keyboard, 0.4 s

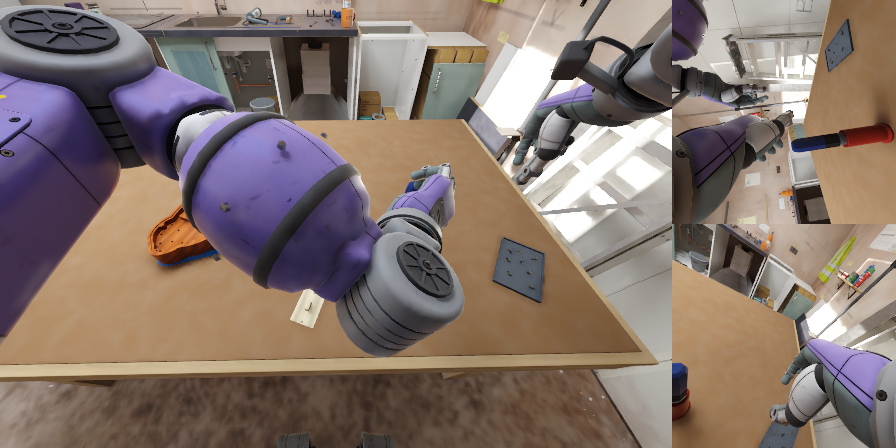R 293 217 301, 0 100 0, 34 0 94, 20, tips 15 22 124, 15 72 125, 6 44 74, -10 40 66. L 95 250 264, -25 47 85, -92 15 -35, 0, tips 64 -96 80, 23 -81 105, 5 -84 111, -13 -78 106. Base. Head 0 50. Camera 1249, 0 77 64, 100 0 0

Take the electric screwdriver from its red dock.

L> d43 f43 i5 e10 j8
